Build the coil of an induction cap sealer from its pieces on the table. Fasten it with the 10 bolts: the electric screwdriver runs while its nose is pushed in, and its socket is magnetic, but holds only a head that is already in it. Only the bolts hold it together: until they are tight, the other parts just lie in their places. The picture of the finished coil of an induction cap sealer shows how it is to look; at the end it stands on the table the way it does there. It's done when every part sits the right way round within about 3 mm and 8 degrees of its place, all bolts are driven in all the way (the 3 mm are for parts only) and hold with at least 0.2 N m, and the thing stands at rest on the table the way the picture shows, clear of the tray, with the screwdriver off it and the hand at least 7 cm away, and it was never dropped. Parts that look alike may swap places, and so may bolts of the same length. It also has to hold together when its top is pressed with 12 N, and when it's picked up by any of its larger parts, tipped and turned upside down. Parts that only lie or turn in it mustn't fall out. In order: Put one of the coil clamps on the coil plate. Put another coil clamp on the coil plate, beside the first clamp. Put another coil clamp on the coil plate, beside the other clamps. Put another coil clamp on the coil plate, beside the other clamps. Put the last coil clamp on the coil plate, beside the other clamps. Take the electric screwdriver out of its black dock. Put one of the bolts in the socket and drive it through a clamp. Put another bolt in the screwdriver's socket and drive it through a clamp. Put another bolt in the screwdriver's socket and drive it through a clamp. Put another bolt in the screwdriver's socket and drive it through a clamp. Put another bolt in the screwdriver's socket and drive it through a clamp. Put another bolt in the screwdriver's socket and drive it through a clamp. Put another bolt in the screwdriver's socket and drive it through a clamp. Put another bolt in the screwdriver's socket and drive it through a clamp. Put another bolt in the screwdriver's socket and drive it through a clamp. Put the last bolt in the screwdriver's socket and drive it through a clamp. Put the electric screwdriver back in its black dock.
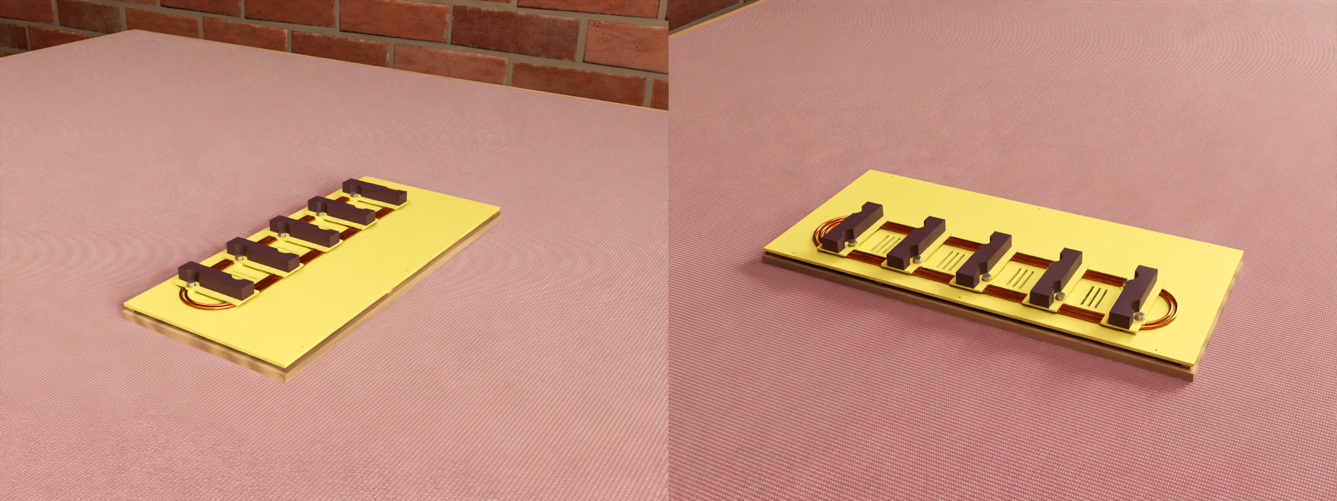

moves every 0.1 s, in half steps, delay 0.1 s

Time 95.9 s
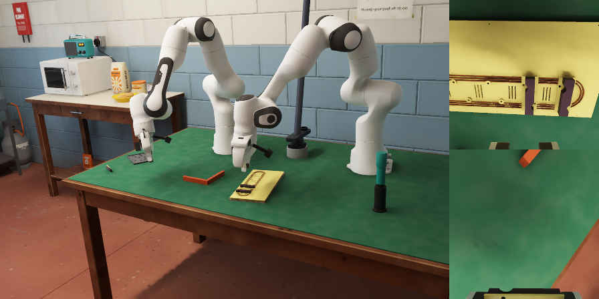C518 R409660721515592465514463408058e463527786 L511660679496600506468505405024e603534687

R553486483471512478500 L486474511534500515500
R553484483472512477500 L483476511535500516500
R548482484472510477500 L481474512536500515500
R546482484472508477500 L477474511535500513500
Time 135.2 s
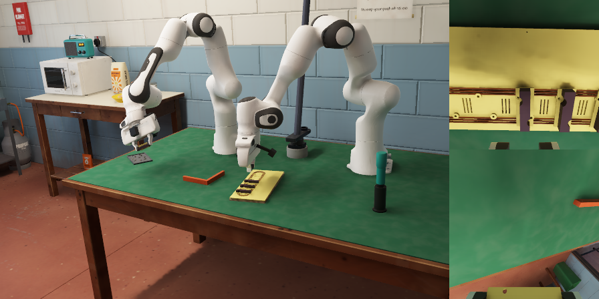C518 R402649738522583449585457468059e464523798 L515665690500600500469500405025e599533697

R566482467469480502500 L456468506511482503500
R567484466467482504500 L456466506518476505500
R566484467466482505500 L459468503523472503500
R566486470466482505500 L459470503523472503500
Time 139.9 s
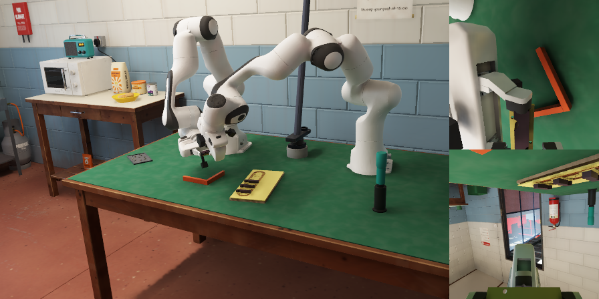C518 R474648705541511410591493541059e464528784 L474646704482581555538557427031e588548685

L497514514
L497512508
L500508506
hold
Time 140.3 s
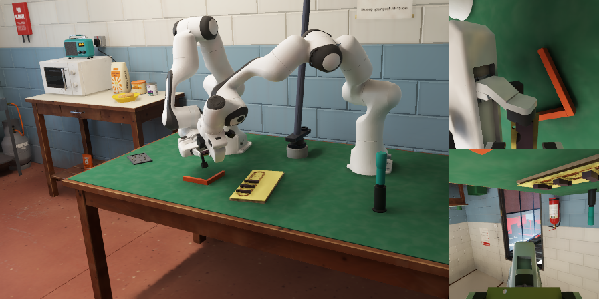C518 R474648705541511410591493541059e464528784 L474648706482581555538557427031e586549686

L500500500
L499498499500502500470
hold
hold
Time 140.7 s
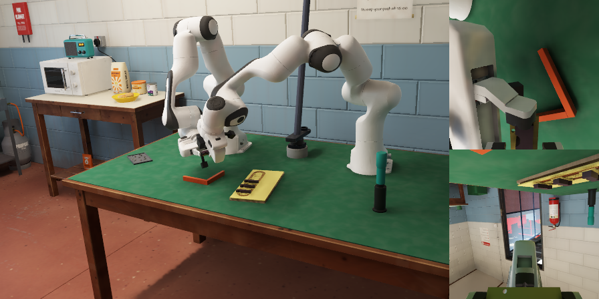C518 R474648705541511410591493541059e464528784 L474648707482581555538558427031e586549686

hold
hold
hold
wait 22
R500500500500500500521
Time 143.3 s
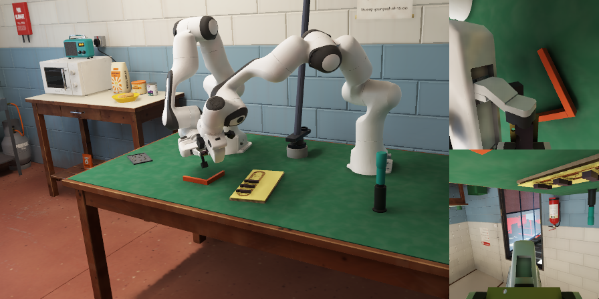C518 R474648705541511410591493541059e464528784 L473648706482581555537557427012e586549686

hold
hold
hold
R500500503
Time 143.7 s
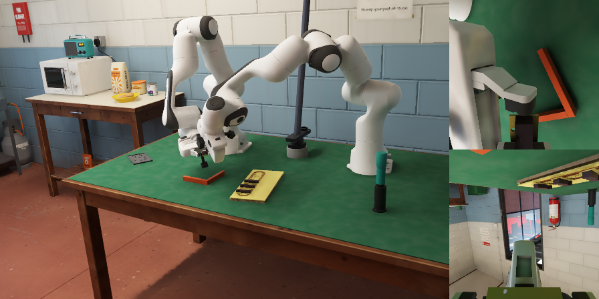C518 R474648705541511410591493541080e464528784 L474648706482581555537557427012e586549686

R494498517
R482496536
R465494553
R448494561501500501500 L503502500
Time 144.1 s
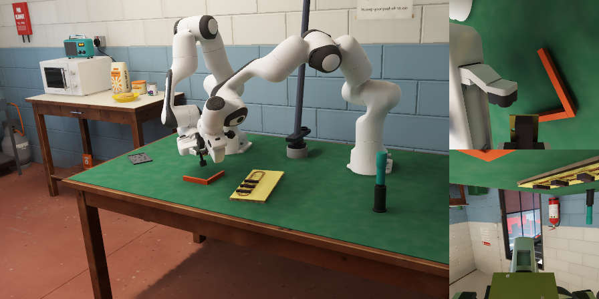C518 R472647710541511410591493541080e465527786 L473648706482581555537558427012e586549686

R426498547510500504500 L521510499496502501500
R412502527520500509500 L540516498491506503500
R418506513527498513500 L550518497484514504500
R431508509531498518500 L552518497477520505500
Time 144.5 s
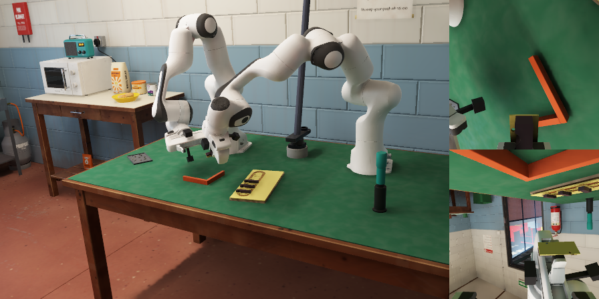C518 R456647719540521411591494540080e465524792 L479651706483584552534555423012e588547686

R440508507534500518500 L552520497474524505500
R446506510534500518500 L551520495473526504500
R447504515534500518500 L550520494474526502500
R450502520535500519500 L547518497474526502500
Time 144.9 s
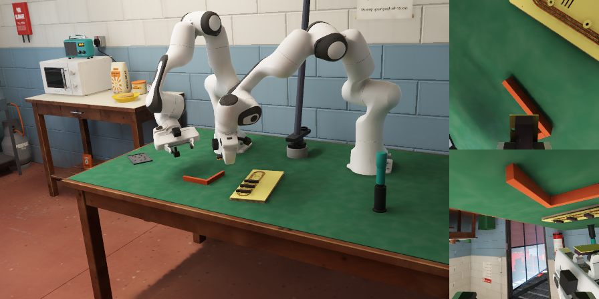C518 R443649722537546420592495540080e470522796 L490655705488591538516540410012e592541690

R454504525535500519500 L550520497474528502500
R456504529534500518500 L550518497475528500500
R457506533534500518500 L550518494476526498500
R458506532534498518500 L548520495476528498500
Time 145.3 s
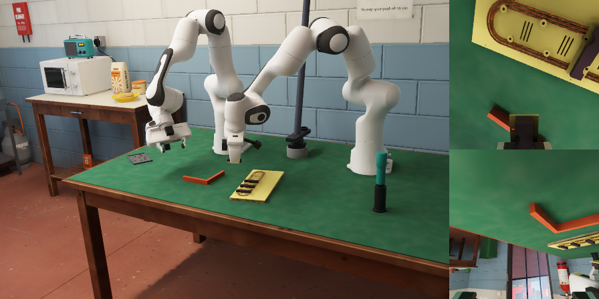C518 R433650728531569434592496539080e475520798 L501659704493597523496523403012e595536695

R460506533534498518500 L548520495476528498500
R463506536535500519500 L548520498476528495500
R461504540535500519500 L551526498477526494500
R460506542534498518500 L554534498483522494500
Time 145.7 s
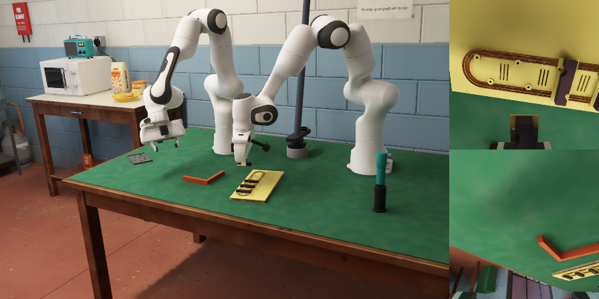C518 R425651736522586454592498539080e477520799 L511663703498600506476505403012e597533700

R458506543534498518500 L542542498490512496500
R462504545534498518500 L527548499496504499500
R464504546534500518500 L514548500
R465506550534500518500 L506540500
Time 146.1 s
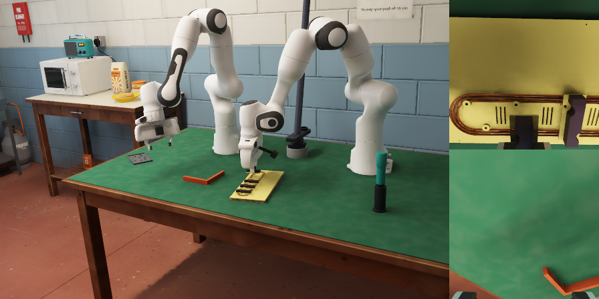C518 R416652746511597477591499540080e477520801 L520673703501600499468500405012e595534701

R461506560531498515500 L500522500
R453504567527498513500 L500508500
R459504556517498509500
R471504536507500504500
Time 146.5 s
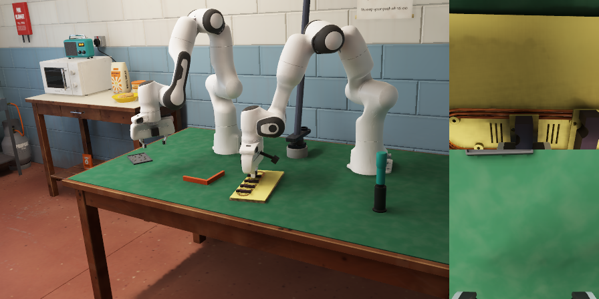C518 R407653758501600498591500541080e475520802 L520677703500600499468500405012e592537700

R484502518
R494500506501500501500
R499500501
hold
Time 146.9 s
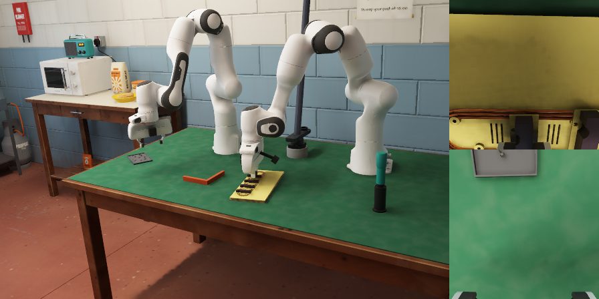C518 R405654762500600500591500541080e473520803 L520677703501600500468500405012e592537700

hold
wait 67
L500502500501502499500
L500504497
hold
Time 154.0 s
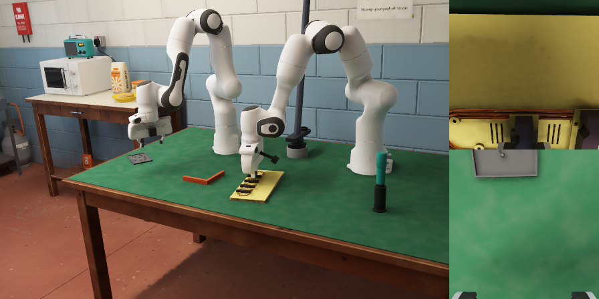C518 R405654762500600500591500541080e473520803 L520677703501600500468500405012e592538700

L501502499
L503502500
hold
L500502500
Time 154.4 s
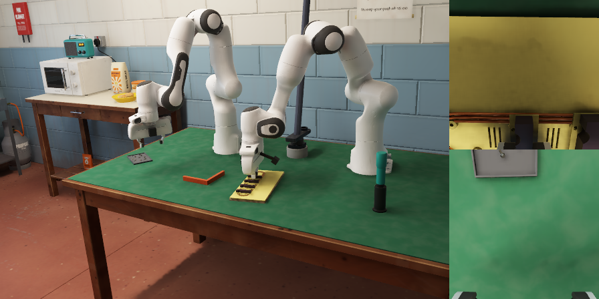C518 R405654762500600500591500541080e473520803 L520678702501600500467501405012e591538700

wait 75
L501500499
hold
hold
hold
hold
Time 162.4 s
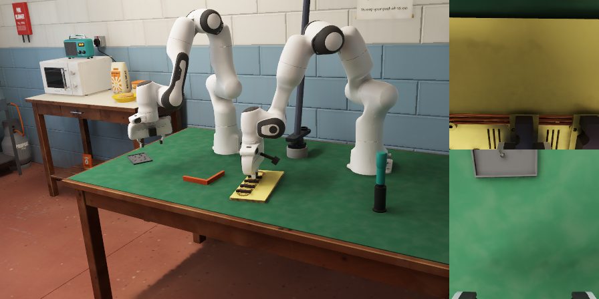C518 R405654762500600500591500541080e473520803 L520678702501600500467501405012e591538700

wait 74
L501498499
hold
hold
hold
hold
hold
hold
hold
hold
hold
hold
hold
hold
hold
hold
hold
hold
hold
hold
hold
hold
hold
hold
hold
hold
hold
hold
hold
hold
hold
hold
hold
hold
L501502501
hold
hold
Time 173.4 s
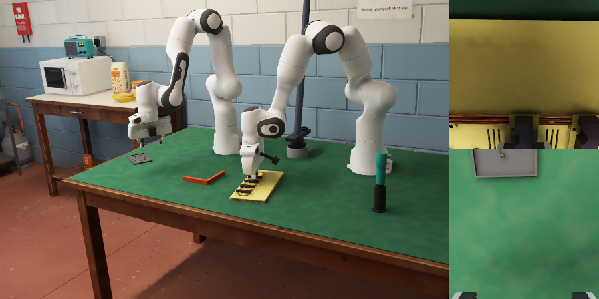C518 R405654762500600500591500541080e473520803 L520678702501600500467501405012e591538700

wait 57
L500500500500500500514
L500500500500500500512
hold
hold
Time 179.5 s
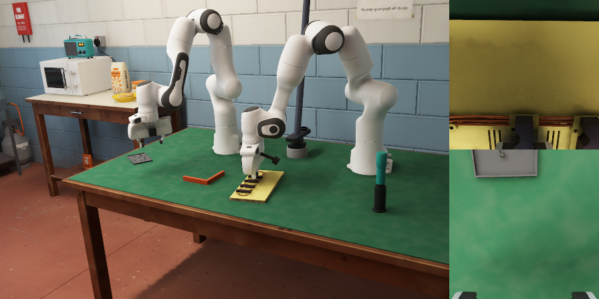C518 R405654762500600500591500541080e473520803 L520678702501600500467501405015e591538700

hold
L500482500
L500460500500500500504
L507438490
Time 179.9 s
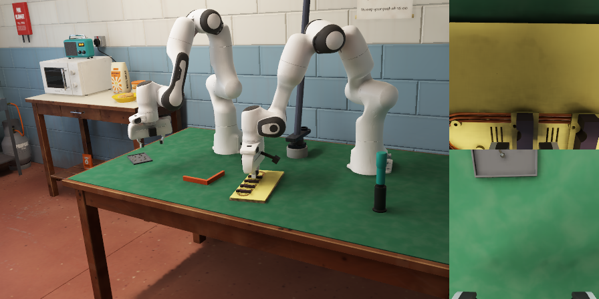C518 R405654762500600500591500541080e473520803 L521675702501600500467500405024e592537700

L524428479500498500504
L546436461500496500500
L566454448501492499500
L579466441503486500500
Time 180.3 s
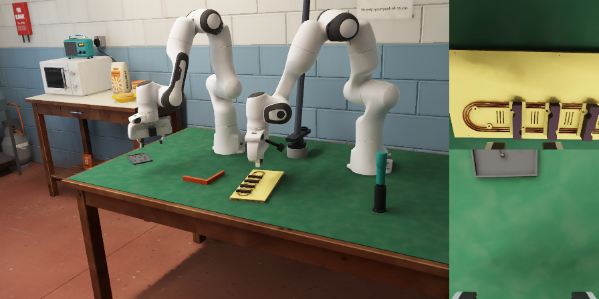C518 R404654762500600500591500541080e473520803 L527662696500600500469500405031e605528703

L583466442504482501505
L583466442504476501500
L580466439504470501500
L576464443504466501500
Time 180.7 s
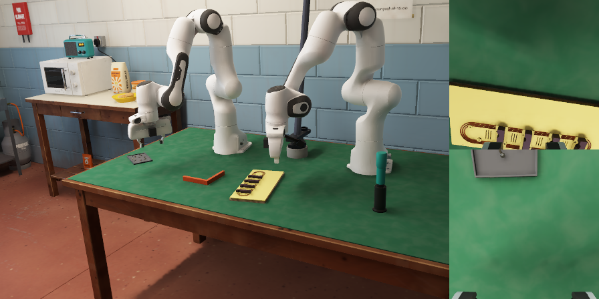C518 R405654762500600500591500541080e473520803 L543655685498600503481502402036e620521708

L572464448506464500504
L567466452507464502500
L566468453507464502500
L567470455507464502500
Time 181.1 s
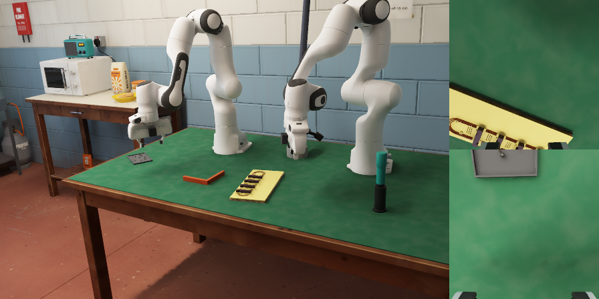C518 R405654762500600500591500541080e473520803 L558648674495600506507507400040e633518716

L569474453508464500504
L567474452508462500500
L563474453507462499500
L562474455507464499500
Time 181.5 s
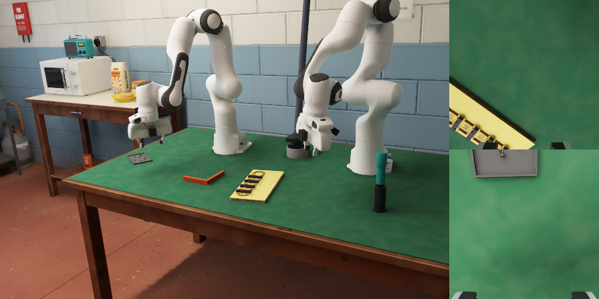C518 R405654762500600500591500541080e473520803 L573641664491599510533513406044e643517723

L562476455510464499505
L563476456510464499500
L564476457510464499500
L566480459510464499500
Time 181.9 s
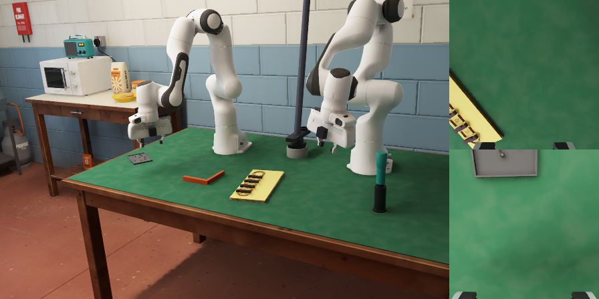C518 R405654762500600500591500541080e473520803 L586636655487598514557519420049e648518728

L567484460511464497504
L570490460511466497500
L570492458511466497500
L570492460511464497500
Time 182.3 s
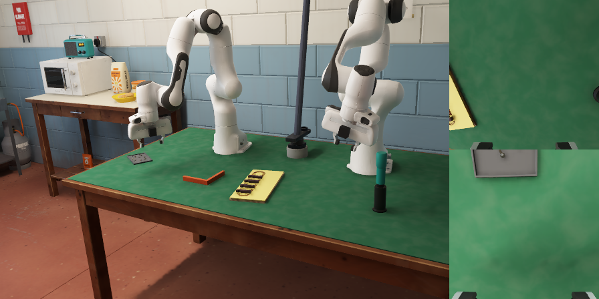C518 R405654762500600500591500541080e473520803 L601632647483597518576524439053e650518729

L567492466511464497504
L567496469511466495500
L568500470513466496500
L569502467513466496500
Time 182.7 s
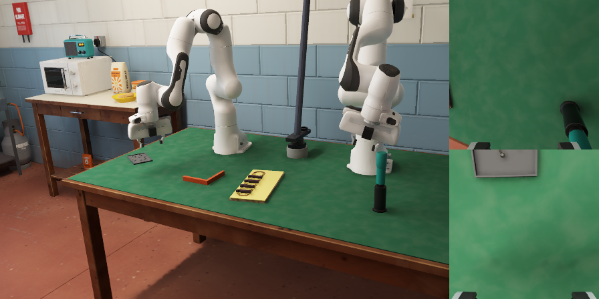C518 R405654762500600500591500541080e473520803 L617631638480595522590527467057e649518727

L569504467514466495504
L568506470514466495500
L570510474513466496500
L570514477514468495500
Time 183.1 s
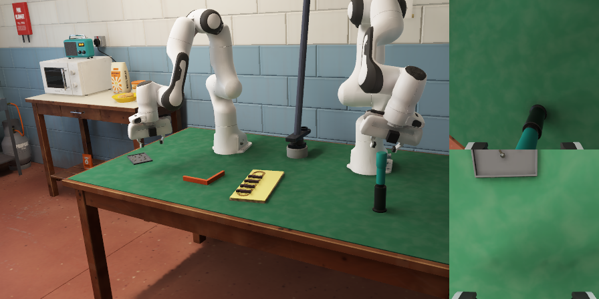C518 R405654762500600500591500541080e473520803 L632632632476594526596527494061e647517720

L570518477514468495504
L571520479514466495500
L574524482513466493500
L577528485514468492500
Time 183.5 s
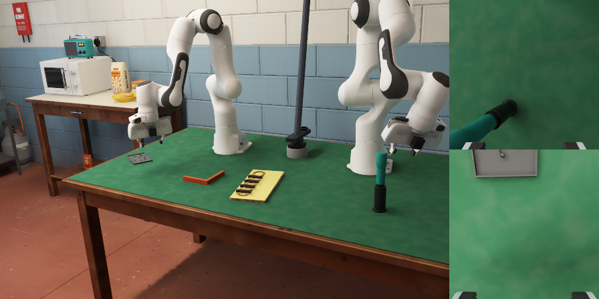C518 R405654762500600500591500541080e473520803 L648636627472592529595522522065e647518710

L574532490516468493505
L574538493516468493500
L575544494516468493500
L579550496516470493500
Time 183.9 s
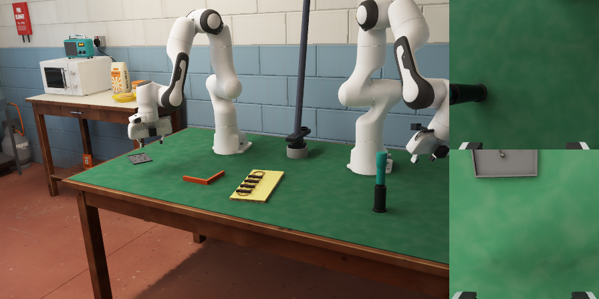C518 R405654762500600500591500541080e473520803 L664643625469589532588514546070e649520697

L586552497514472492505
L586554495513476493500
L584552492510480496500
L582550490507486496500
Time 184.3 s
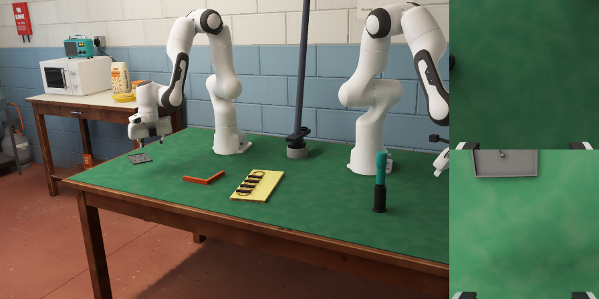C518 R405654762500600500591500541080e473520803 L680653625466587535578505562075e652526682

L582548493504490496503
L569556494503494497500
L555564497
L531560498
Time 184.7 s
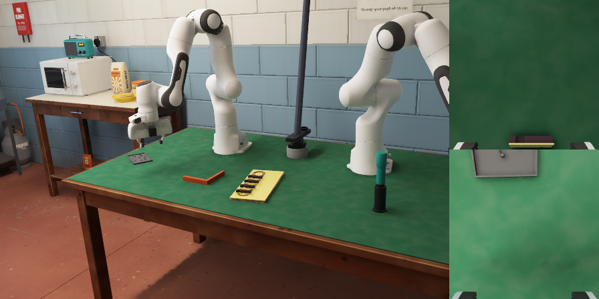C518 R405654762500600500591500541080e473520803 L697664623465586536572500569078e658535668

L513548499
L500526497
L499510499
hold
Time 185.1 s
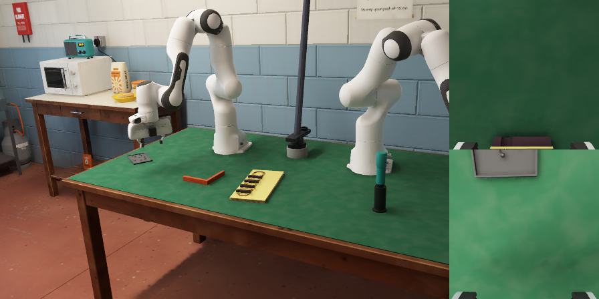C518 R405654762500600500591500541080e473520803 L701674623465586537572500569078e661542661

hold
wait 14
L500502500
L499512499
L499522499
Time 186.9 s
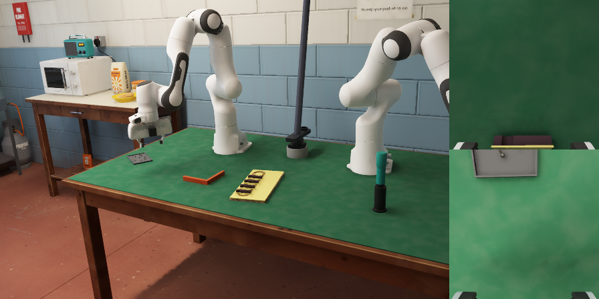C518 R405654762500600500591500541080e473520803 L701674623465587536572500569078e661542661

L499528499
L501524499
L499516499
L499508499
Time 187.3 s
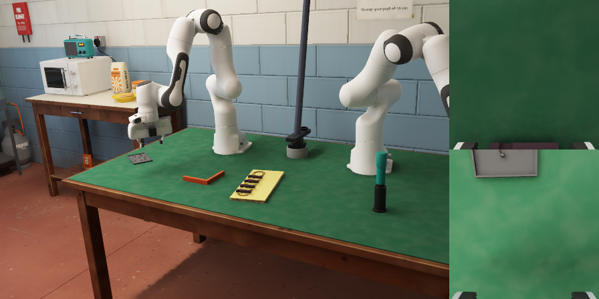C518 R405654762500600500591500541080e473520803 L701680622465586537573500569078e661545658

hold
hold
L500498500500500500460
L500500500500500500460
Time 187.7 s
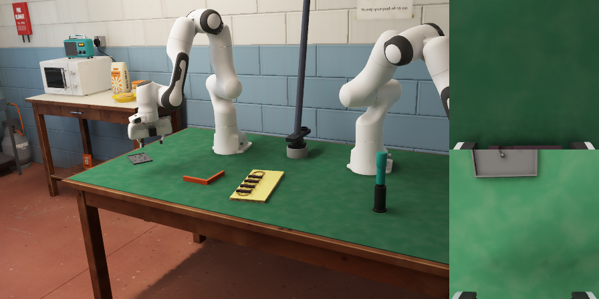C518 R405654762500600500591500541080e473520803 L701681622465586536572500569078e661546658

L500500500500500500460
L500500500500500500460
L500500500500500500490
L500500500500500500490
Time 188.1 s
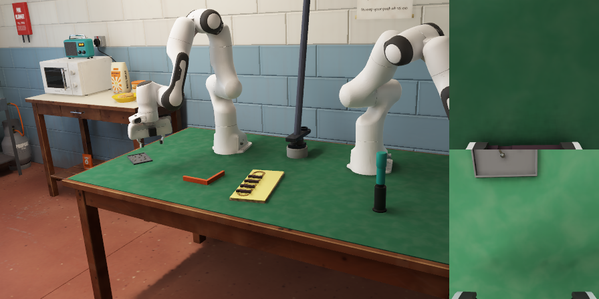C518 R405654762500600500591500541080e473520803 L701681622465587536572500569059e661546658

L500500500500500500490
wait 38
L500492500
L500472500
L494448497
L480428491
R507498496 L462418487
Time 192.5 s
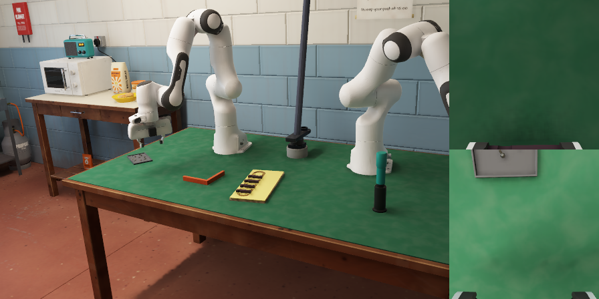C518 R405654762500600500591500541080e473520803 L700675622465587536572500569059e660542661

R526494484 L442422480
R546488467499496499495 L428432475503498500500
R565484452497490494500 L420440469
R577482445495484491494 L420442466503496500500
